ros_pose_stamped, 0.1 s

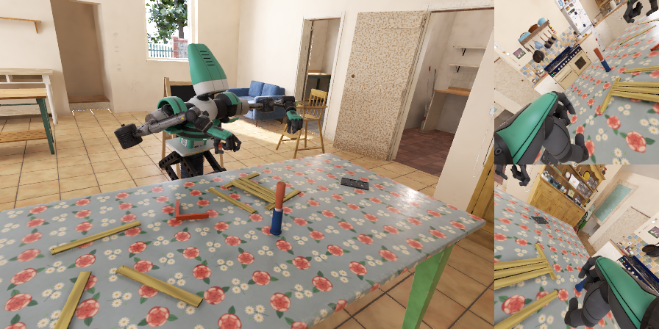R 549 -241 1007, 20 15 -97, 79 55 25, 25, tips 16 19 106, 16 75 107, 6 44 74, -10 40 66, -21 40 59. L 549 239 1008, 22 -16 -96, -79 55 -27, 25, tips 16 -19 106, 17 -74 107, 6 -43 74, -10 -40 66, -21 -39 60. Base. Camera 1343 -1031 1424, -61 70 -38, 74 67 6
right_pose: {position: {x: 0.5492, y: -0.2407, z: 1.0070}, orientation: {x: 0.458, y: 0.880, z: 0.115, w: 0.056}}
right_gripper: {position: 0.0252}
right_thumb: {thumb_x: 0.0161, thumb_y: 0.0190, thumb_z: 0.1064}
right_index: {index_x: 0.0164, index_y: 0.0748, index_z: 0.1075}
right_middle: {middle_x: 0.0064, middle_y: 0.0437, middle_z: 0.0744}
right_ring: {ring_x: -0.0098, ring_y: 0.0400, ring_z: 0.0661}
right_little: {little_x: -0.0211, little_y: 0.0396, little_z: 0.0592}
left_pose: {position: {x: 0.5486, y: 0.2390, z: 1.0082}, orientation: {x: -0.460, y: 0.878, z: -0.120, w: 0.060}}
left_gripper: {position: 0.0248}
left_thumb: {thumb_x: 0.0162, thumb_y: -0.0190, thumb_z: 0.1063}
left_index: {index_x: 0.0166, index_y: -0.0743, index_z: 0.1075}
left_middle: {middle_x: 0.0062, middle_y: -0.0433, middle_z: 0.0742}
left_ring: {ring_x: -0.0097, ring_y: -0.0401, ring_z: 0.0657}
left_little: {little_x: -0.0211, little_y: -0.0389, little_z: 0.0598}
base: {forward: 0.0000, left: 0.0000, turn_left: 0.000}

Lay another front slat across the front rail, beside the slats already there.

right_pose: {position: {x: 0.5513, y: -0.2438, z: 1.0081}, orientation: {x: 0.460, y: 0.879, z: 0.113, w: 0.058}}
right_gripper: {position: 0.0253}
right_thumb: {thumb_x: 0.0165, thumb_y: 0.0187, thumb_z: 0.1064}
right_index: {index_x: 0.0164, index_y: 0.0749, index_z: 0.1075}
right_middle: {middle_x: 0.0065, middle_y: 0.0437, middle_z: 0.0745}
right_ring: {ring_x: -0.0099, ring_y: 0.0402, ring_z: 0.0658}
right_little: {little_x: -0.0211, little_y: 0.0395, little_z: 0.0592}
left_gripper: {position: 0.0245}
left_thumb: {thumb_x: 0.0158, thumb_y: -0.0194, thumb_z: 0.1063}
left_index: {index_x: 0.0166, index_y: -0.0744, index_z: 0.1074}
left_middle: {middle_x: 0.0062, middle_y: -0.0433, middle_z: 0.0743}
left_little: {little_x: -0.0208, little_y: -0.0392, little_z: 0.0590}
